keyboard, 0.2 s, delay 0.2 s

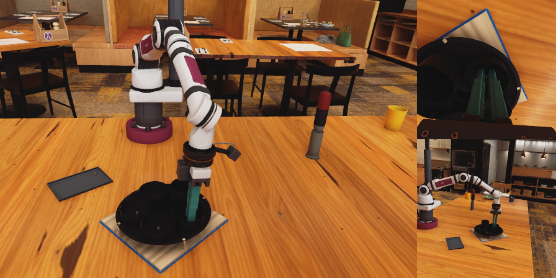R -19 474 579, -9 100 -3, 27 -1 -96, 5. Camera 519, 2 44 90, 100 -4 0

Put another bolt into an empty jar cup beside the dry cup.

> s1 e10 x5
